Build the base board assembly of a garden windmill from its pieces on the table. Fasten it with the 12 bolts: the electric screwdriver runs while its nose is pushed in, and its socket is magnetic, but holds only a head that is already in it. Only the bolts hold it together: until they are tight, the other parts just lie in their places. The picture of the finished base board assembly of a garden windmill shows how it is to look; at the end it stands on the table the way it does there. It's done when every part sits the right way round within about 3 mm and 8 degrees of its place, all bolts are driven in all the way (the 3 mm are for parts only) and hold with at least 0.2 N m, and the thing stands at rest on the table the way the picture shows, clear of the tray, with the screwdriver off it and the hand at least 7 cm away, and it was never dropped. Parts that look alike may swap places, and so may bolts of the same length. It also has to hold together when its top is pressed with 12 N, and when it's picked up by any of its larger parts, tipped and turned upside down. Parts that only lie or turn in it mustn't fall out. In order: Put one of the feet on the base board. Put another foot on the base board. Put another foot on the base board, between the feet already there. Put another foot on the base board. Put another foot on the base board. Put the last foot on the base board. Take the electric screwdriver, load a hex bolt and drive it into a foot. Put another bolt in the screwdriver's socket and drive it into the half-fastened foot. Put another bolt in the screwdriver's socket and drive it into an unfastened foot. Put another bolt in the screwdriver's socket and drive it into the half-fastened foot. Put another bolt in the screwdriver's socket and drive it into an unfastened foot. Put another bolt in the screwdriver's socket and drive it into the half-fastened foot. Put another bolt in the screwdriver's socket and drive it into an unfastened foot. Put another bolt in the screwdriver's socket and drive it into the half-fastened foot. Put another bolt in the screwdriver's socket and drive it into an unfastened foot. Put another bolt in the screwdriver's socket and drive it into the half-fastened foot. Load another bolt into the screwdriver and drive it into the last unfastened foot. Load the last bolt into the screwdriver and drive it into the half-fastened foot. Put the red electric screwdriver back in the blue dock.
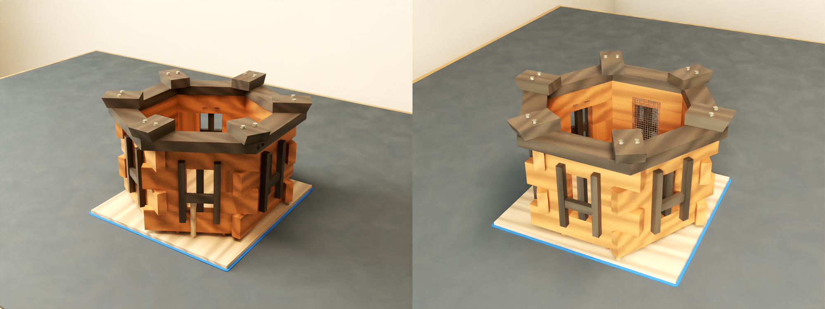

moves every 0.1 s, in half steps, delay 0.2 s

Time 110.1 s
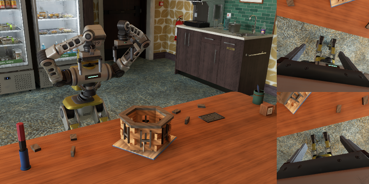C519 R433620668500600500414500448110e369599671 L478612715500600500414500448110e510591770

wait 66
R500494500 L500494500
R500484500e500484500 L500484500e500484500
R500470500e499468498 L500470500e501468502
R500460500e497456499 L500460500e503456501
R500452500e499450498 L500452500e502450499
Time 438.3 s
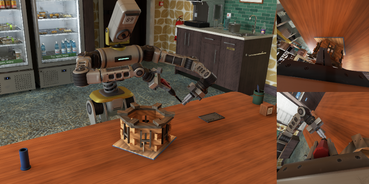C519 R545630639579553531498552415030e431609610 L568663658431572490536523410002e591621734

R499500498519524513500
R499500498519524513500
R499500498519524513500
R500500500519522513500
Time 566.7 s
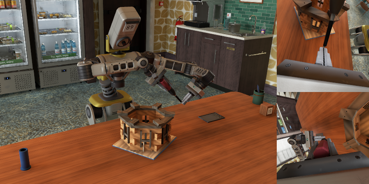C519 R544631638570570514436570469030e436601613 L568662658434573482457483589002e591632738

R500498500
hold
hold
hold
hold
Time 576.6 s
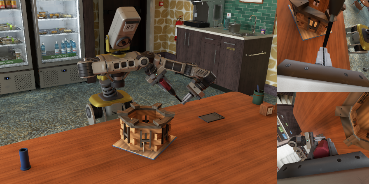C519 R544631638568573513430569481030e437599613 L567662657431571490463477590002e590632733

R499502503520524515500 L494496501497496499500
R499504503519524513500 L496494502
R499504503519524513500 L498494501496498500500
R499504503519524513500 L499494498496498500500
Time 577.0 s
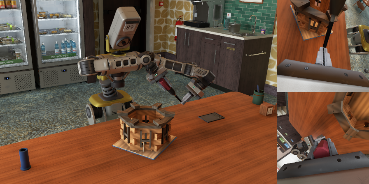C519 R543631638561578513421562503030e439596615 L566662657432572487461479589002e591632734

R501502502512514508500 L500494496
R502502504497494497500 L498496496
R503502503486482489500 L497498497501502502500
R503502503483476486500
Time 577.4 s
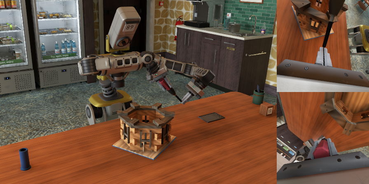C519 R543631638558581513419555519030e441595615 L567661657433573486460480589002e591632735

R503500503483476486500 L495496498502502504500
R502500504483476486500 L496496500502504504500
R503500503481476487500
R503502503481476487500 L497496497500502504500
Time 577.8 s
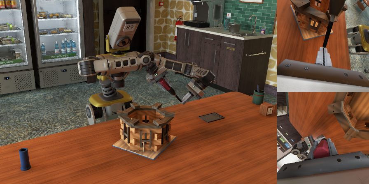C519 R544631638563576512423564497030e439597614 L566661657432572488461478590002e591632734

R503502503482476484500 L497496497502504504500
R503502503482476484500
R503500503483476486500 L497496499501502502500
R503500505483476486500 L497496499500502504500
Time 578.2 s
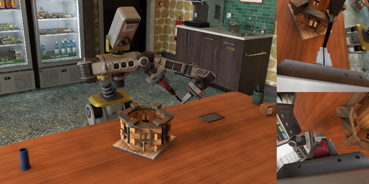C519 R544631638569571514433570475030e437599613 L566661657431572491464477590002e590632733

R502502504480476485500 L497496499502504504500
R502502504480476485500 L497496497502504504500
R503502503483476486500
R504500505483476486500 L497496499501502502500
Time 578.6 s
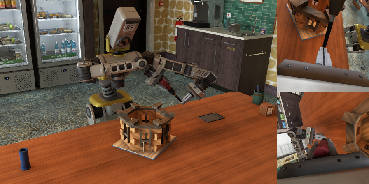C519 R544630638574566516447571453030e435603612 L566661657430571493466475590002e590632731

R503500505481476487500 L497496499502504504500
R502502504481476487500
R502502504483476486500 L497496499502502504500
R503502505482476484500e495514498 L497496499502502504500
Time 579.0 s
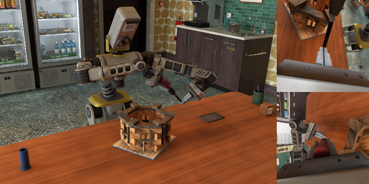C519 R545630638577561520464567435030e433606611 L566661657429570496468473591002e590632730

R502502504483480488500
R502502504 L497496497499502503500
hold
hold
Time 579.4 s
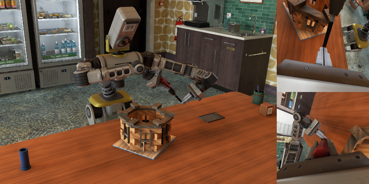C519 R545630639579557525480561423030e432609611 L567661657428570497469472591002e590632729

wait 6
L497498499
L501502502
L504506505
R501502502509508505500
R499500498516518510500
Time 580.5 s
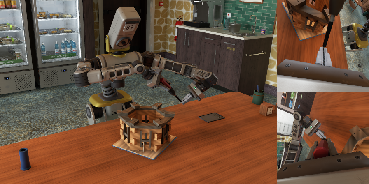C519 R545630639579557525480561423030e432610611 L567662657428569498470472591002e590633728

R498498496517522512500
R499498498519524513500
R499500498519524513500
R497500499519522513500
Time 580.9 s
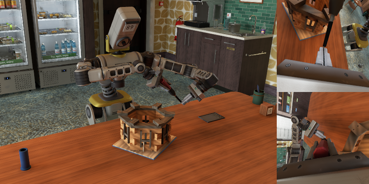C519 R545631639577560522468566432030e433607611 L567662658427569497470472591002e590633729

R497498499519522513500
R497500499519522513500
R497500499517522512500
R497500499517524512500
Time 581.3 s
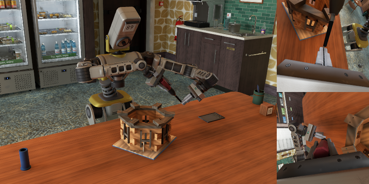C519 R545631638574565518450570450030e434604612 L567662658427569497470472591002e590633729

R497500499519524513500
R500498500519522513500
R500498500512514508500
hold
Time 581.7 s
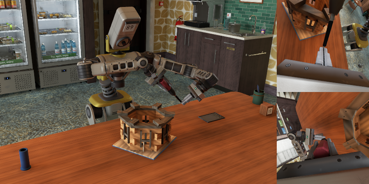C519 R544631638570570514435570470030e436600613 L567662658427569497470472591002e590633729

hold
hold
hold
hold
hold
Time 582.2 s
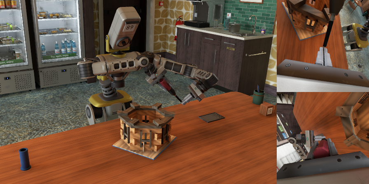C519 R544631638568572513431569477030e437599613 L567662658427569497470472591002e590633729

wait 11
L500498500
L500496500
L499494498
R500498500503502501500 L497496497
R497500499509510505500 L497496497499498498500
R498502501516518510500 L497496495
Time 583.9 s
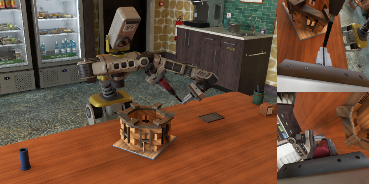C519 R544631638568572513431569477030e437599613 L567661658428569497470472591002e590633729

R499502503517522514500 L497496497497498499500
R499502503519522513500 L496498500
R499504503519522513500 L496496502496496500500
R499504503519524513500
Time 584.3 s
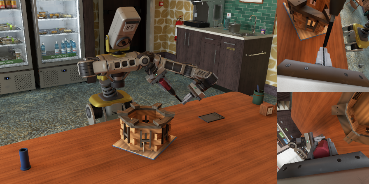C519 R544631638564576512425565492030e439598614 L567661657429570496468472591002e590632729

R499504503519524513500 L500494500497498499500
R501504502517520512500 L501494497497498499500
R501502502503504503500
R501502502490486492500 L497498497499502503500
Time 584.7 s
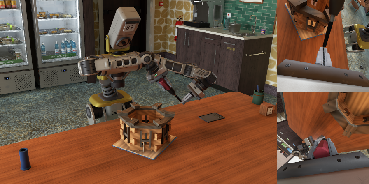C519 R543631638559580513419557515030e441596615 L567661658430571494466474591002e590632731

R503502501483478488500e491504495 L497498497502502504500
R503500501483476486500 L497498497502502504500
R503500503482476484500 L497496499501502502500
R503502503482476484500 L497496499501504502500
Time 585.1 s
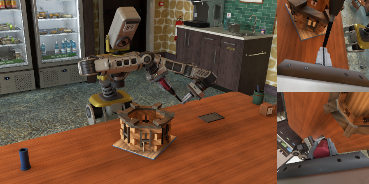C519 R543631638560579512420560508030e440596615 L567661657429570494467474591002e590632730

R503500503481476487500 L497496497502504504500
R503500503481476487500
R503502503483476486500 L497498499501502502500
R503502503482476484500 L497496499502502504500
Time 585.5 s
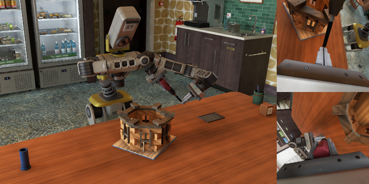C519 R544631638566574513428567485030e438598614 L567661657428570497469472591002e590632729

R502500504482476484500 L497496497502504504500
R502500504483476486500
R503500503481476487500 L497498497501502502500
R504500505481476487500 L497496499502502504500
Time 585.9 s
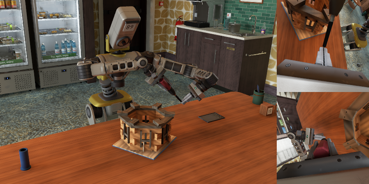C519 R544630638572568515440571464030e435601612 L567661657428569500471470591002e589632727

R503500505482476484500 L497496499502504504500
R502502504482476484500
R502502504483476486500 L498496496502502504500
R503502505483476486500 L498496496502502504500
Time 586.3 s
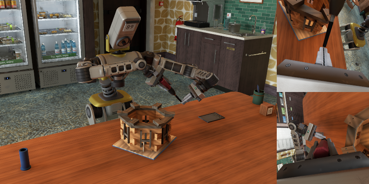C519 R544630638575563518455569444030e434605612 L567661658427568502473468591002e589632726

R503502505480476485500 L497496499502504504500
R502500504483478486500
R502502504490486492500
hold
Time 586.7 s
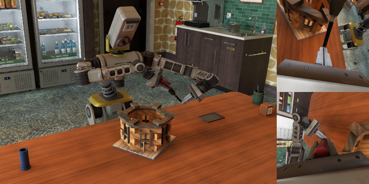C519 R545630639578558523474564428030e432609611 L567661657426567505475466591002e589632724

hold
hold
R503502501
hold
hold
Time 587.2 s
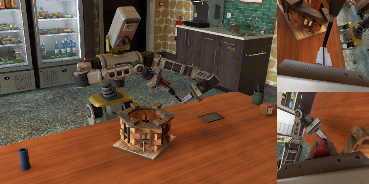C519 R545630639579557524480561423030e432610611 L567661658426567505476466591002e589632724

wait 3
L500500500
L503504503
R501502502505504502500 L504506505
R500500500512512508500 L503504503
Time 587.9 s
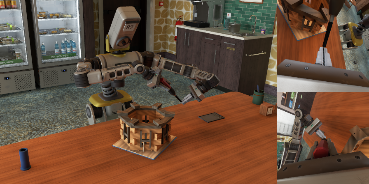C519 R545630639579557525480561423030e432610611 L567661658426567505476466591002e589632724

R499498498517520512500
R499498498517524514500e504472505
R497500499519524513500 Le503496501
R497500499519522513500
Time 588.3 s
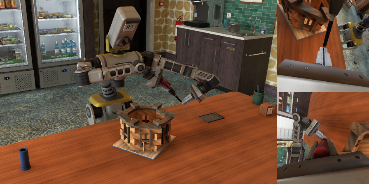C519 R545630639577560522468566432030e433609611 L567662658425566505476466591002e589633724

R497498499519522513500
R499500498518522511500
R499500498517522512500
R497500499519524513500
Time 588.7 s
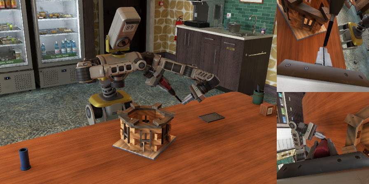C519 R545631638574565517450570449030e434604612 L567662658425566505476466591002e589632724

R497498499519524513500
R497500499519522513500
R497500499516518510500
hold
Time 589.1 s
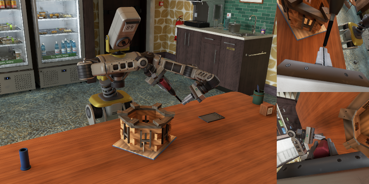C519 R544631638570570514435570470030e436601613 L567662658425566505476466591002e589632724

hold
R500498500500500500500
hold
hold
hold
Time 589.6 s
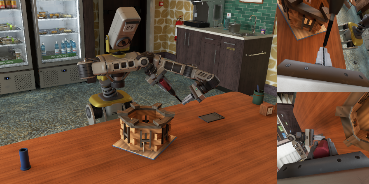C519 R544631638568572513431569477030e437599613 L567662658425566505476466591002e589632724

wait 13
L496500500
L495498498
L495496498
R498498501505506502500 L497496497
R498500501512514508500 L497496495497498499500
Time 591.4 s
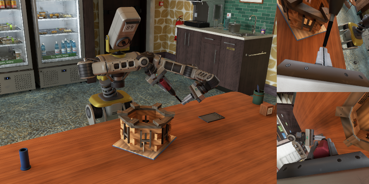C519 R544631638568572513431569477030e437599613 L567662658425566505476466591002e589632724

R499502503517520512500 L497498497
R499502503519522513500 L496498500497498499500
R501502502519524513500 L496498500497498499500
R501502502519524513500 L496496502497496499500
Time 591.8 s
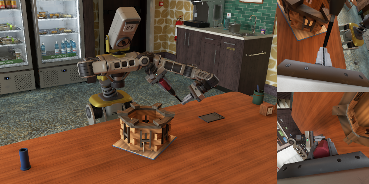C519 R543631638565575512426566489030e438598614 L566662657426567504475467591002e589632725

R501504502519524513500 L498494501
R499504503519524513500 L501496497496498502500
L500496496
R502502504496492495500
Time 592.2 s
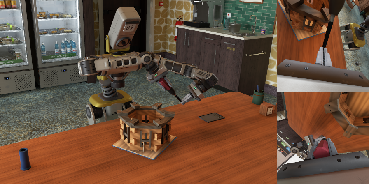C519 R543631638559580513419558512030e441596615 L566661658427568502473468591002e589632727

R502502504486480489500 L497496499501502502500
R503502503483476486500
R503500503483476486500e491504495 L497498499502502504500
R503500503483476486500 L497498499502502504500
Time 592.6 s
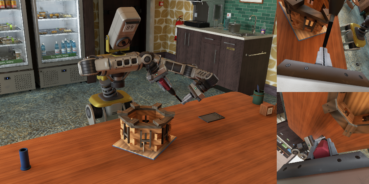C519 R543631638560579512420559511030e440596615 L566661658427568501473469591002e589632726

R503500503480476485500 L497498497501504502500
R503502503482476484500 L497498497501504502500
R503500503483476486500 L497496499502502504500
R503500503483476486500 L497496499502502504500
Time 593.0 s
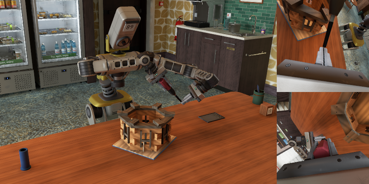C519 R544631638565575512426567488030e438597614 L566661658426567504475467591002e589632725

R503502503480476485500 L497496499502502504500
R503500503480476485500 L497496499501502502500
R503500503483476486500 L497496499501504502500
R502502504483476486500 L497496497502504504500
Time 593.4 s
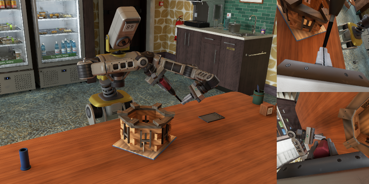C519 R544631638571569514438570466030e436600613 L566661658425566506477465591002e589632723

R502502504480476485500 L497498497502502504500
R503500505480476485500 L497496499501502502500
R504500505483476486500 L497496499501502502500
R503502503483476486500 L497496499502502504500
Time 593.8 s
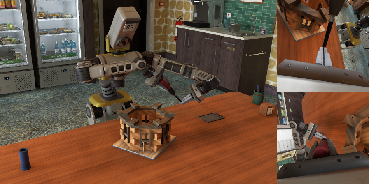C519 R544630638575564517453570446030e434604612 L566661657425565509479463591002e588632722

R502500504482476484500 L497496499502504504500
R502500504482476484500 L497496499502504504500
R502500504486482489500
R503502503493490494500
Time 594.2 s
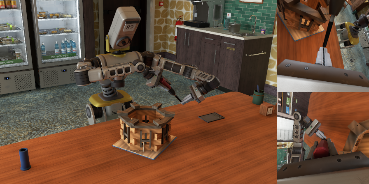C519 R544630638578559522471565430030e432608611 L566661658424564512482462591002e588632720

hold
hold
hold
hold
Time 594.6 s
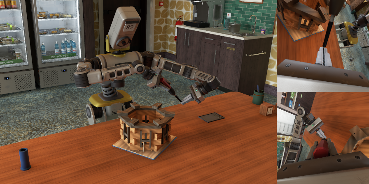C519 R545630639578557525480561423030e432610611 L566661658424564513483461590002e587632720

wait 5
L500500500
R501502502502502499500 L504506505
R501502502508510503500 L504506505
R500500500513518509500
R499498498517522514500
R499498498519522513500
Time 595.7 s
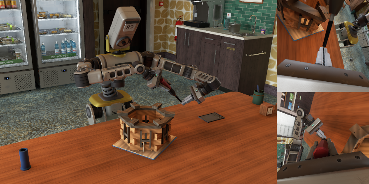C519 R545630639578558523475564427030e432610611 L567662658423563512483461591002e587632720

R498500496519522513500e504476505
R497500499519522513500
R497500499519524513500
R497500499519524513500
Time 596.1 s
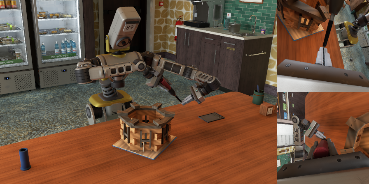C519 R545631638575563519456569442030e433605612 L567662658424563513483461591002e587633720

R497500499517522514500
R499498498518522511500
R500498500518522511500
R498500501517522512500
